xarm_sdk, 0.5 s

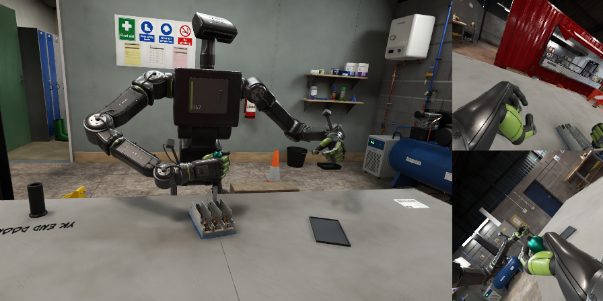R 366 33 183, -67 73 7, 74 66 14, 0, tips 35 64 103, 20 38 67, 6 37 67, -9 33 63, -22 31 60. L 433 340 210, 25 -88 -41, -97 -19 -18, 9, tips 18 -30 106, 18 -64 108, 6 -44 74, -10 -40 66, -21 -39 60. Base. Camera 1237 -176 441, -94 22 -25, 21 98 6
right.set_servo_cartesian([366.5, 33.1, 183.2, 62.9, -80.6, -110.6])
right.set_gripper_position(0)
right.move_thumb(34.7, 63.8, 102.7)
right.move_index(20.1, 38.0, 67.3)
right.move_middle(5.6, 36.6, 67.3)
right.move_ring(-9.2, 32.8, 62.9)
right.move_little(-21.7, 31.2, 60.4)
left.set_servo_cartesian([432.9, 339.6, 210.4, -156.5, -63.3, -100.0])
left.set_gripper_position(83)
left.move_thumb(17.6, -29.6, 106.5)
left.move_index(17.5, -64.1, 108.1)
left.move_middle(6.5, -43.8, 74.2)
left.move_ring(-10.2, -40.1, 65.7)
left.move_little(-21.4, -38.7, 59.7)
base.move(0.0, 0.0, 0.0)

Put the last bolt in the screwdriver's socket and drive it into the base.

right.set_servo_cartesian([367.3, 32.2, 176.1, 58.1, -80.4, -106.1])
right.move_thumb(34.1, 64.3, 102.3)
right.move_index(20.2, 46.0, 56.4)
right.move_middle(5.5, 45.3, 58.3)
right.move_ring(-10.6, 43.8, 53.0)
right.move_little(-20.9, 39.2, 48.3)
left.set_servo_cartesian([433.1, 339.7, 210.3, -156.7, -63.3, -99.9])
left.set_gripper_position(84)
left.move_thumb(16.9, -29.6, 106.5)
left.move_index(17.2, -64.1, 108.0)
left.move_middle(6.4, -43.5, 73.5)
left.move_ring(-10.2, -40.0, 65.7)
left.move_little(-21.2, -38.7, 59.7)
base.move(-0.1, 0.2, 0.0)
